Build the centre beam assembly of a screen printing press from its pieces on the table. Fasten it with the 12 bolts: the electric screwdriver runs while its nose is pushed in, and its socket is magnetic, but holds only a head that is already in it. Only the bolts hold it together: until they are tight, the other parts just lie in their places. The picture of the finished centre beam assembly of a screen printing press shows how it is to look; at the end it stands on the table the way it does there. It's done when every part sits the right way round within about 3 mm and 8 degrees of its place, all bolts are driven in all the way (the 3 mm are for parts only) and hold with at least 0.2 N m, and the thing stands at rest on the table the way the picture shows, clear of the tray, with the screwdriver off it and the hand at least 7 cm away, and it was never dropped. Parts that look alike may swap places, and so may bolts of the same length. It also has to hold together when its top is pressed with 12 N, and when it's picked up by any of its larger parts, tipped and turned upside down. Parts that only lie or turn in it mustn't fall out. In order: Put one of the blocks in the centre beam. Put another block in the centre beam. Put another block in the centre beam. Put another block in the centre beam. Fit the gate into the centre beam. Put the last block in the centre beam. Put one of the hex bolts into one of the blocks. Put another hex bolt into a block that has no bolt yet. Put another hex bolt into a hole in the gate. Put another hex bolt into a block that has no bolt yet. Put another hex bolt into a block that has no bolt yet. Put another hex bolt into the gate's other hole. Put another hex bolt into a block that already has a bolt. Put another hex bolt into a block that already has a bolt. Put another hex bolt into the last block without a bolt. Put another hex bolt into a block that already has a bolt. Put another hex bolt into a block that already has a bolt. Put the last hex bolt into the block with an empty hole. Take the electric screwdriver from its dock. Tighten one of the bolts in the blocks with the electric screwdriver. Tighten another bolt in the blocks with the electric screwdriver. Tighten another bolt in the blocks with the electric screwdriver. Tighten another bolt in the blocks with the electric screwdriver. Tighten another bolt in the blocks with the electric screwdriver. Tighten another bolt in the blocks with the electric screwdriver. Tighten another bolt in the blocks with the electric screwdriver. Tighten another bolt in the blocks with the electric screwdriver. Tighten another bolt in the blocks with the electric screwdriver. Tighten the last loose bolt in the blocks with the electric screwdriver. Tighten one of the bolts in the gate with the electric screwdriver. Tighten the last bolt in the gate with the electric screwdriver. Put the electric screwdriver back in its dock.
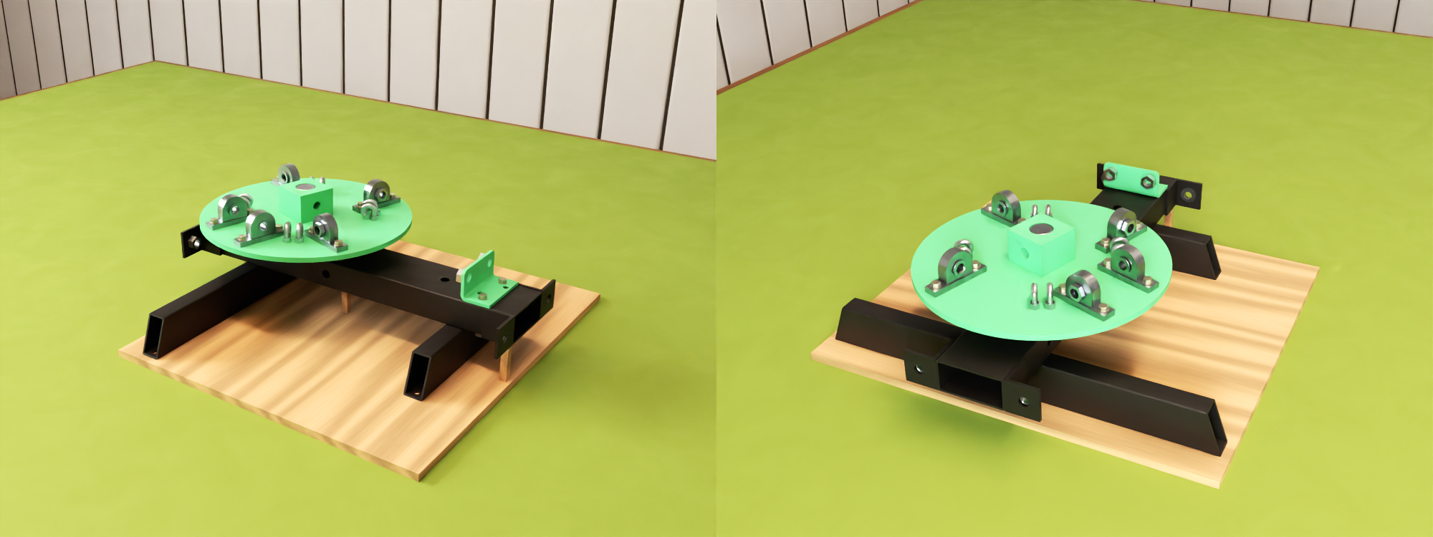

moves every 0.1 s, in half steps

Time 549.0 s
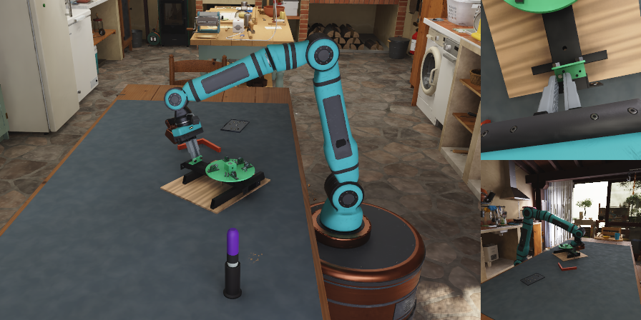C526 R460696663531592476439500421010

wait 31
R501496502
R503486508501502502500
R506478518502504503500
R510478535506510508500
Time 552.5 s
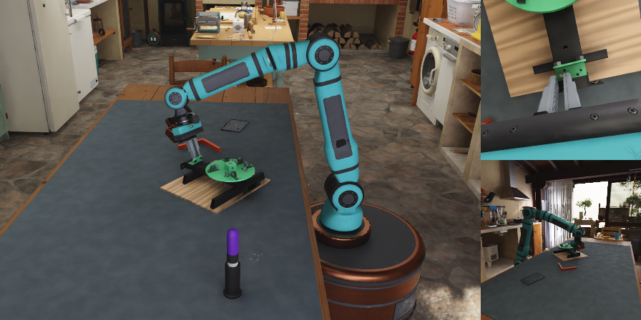C526 R460695664530592476438500422010

R515486554511516514505
R521494576518522522500
R526498594524528524500
R531500607526530525500
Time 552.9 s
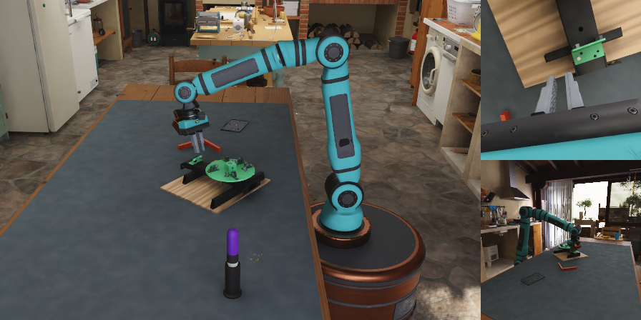C526 R463694675519596481430500429015

R532502615528532525507
R535502622529532524500
R537502624530532523503
R538504629533532520500
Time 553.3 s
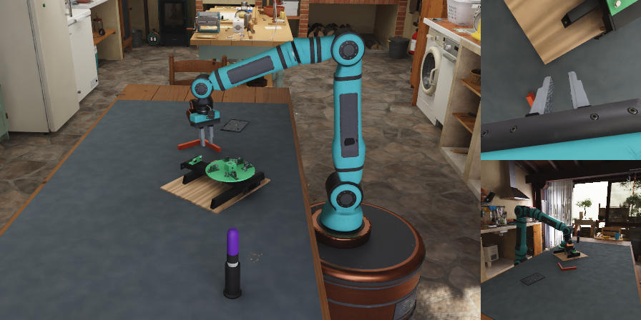C526 R468694694504600494418499443025

R538506631534532518500
R541508631536532518500
R541510631536532518500
R541510633535532515500
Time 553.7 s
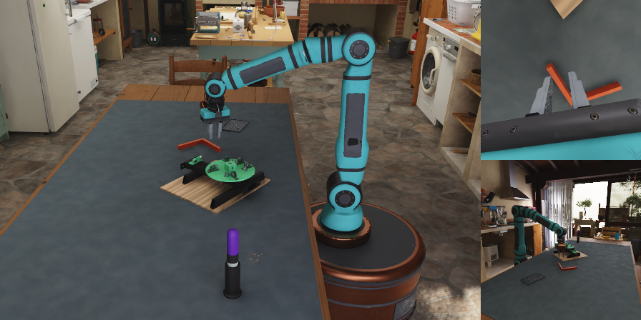C526 R475696715494599512409500459025

R538510631535530514504
R538508631536530512500
R537506631537530511500
R536506632539532508497
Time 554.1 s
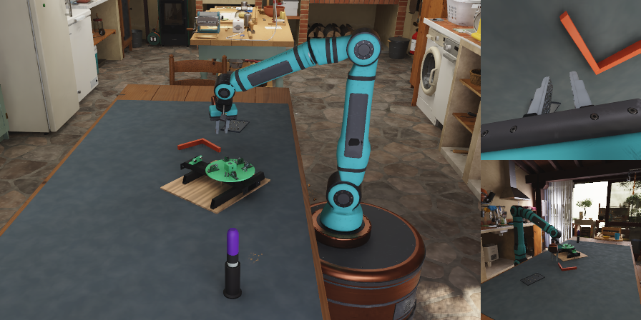C526 R481698736491594532403499475029

R534508633540532506500
R534510632540532504500
R532510629540532504500
R532510624540532503500
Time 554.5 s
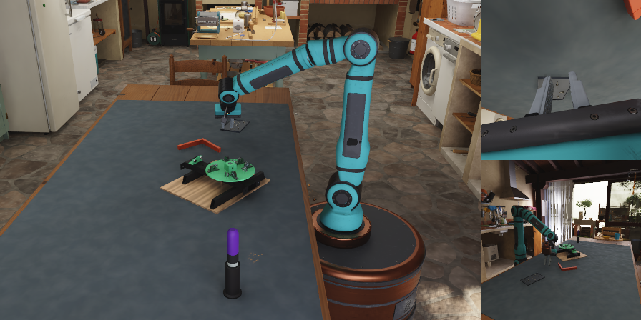C526 R486699758496585552400500493026

R532510621540532501500
R533510617538532499500
R532510613538532497500
R529510600536530496500
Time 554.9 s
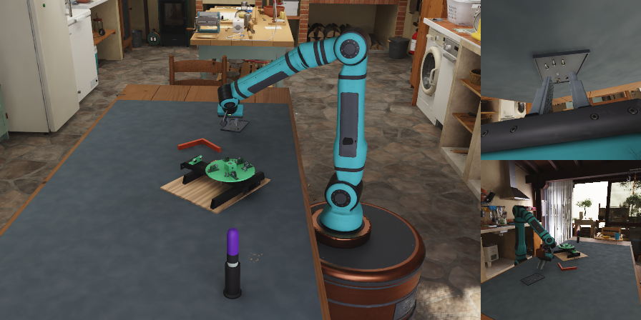C526 R491702777507573568401499511026

R525512586532526495500
R520516566523518494500
R515520548516512497500
R510514528
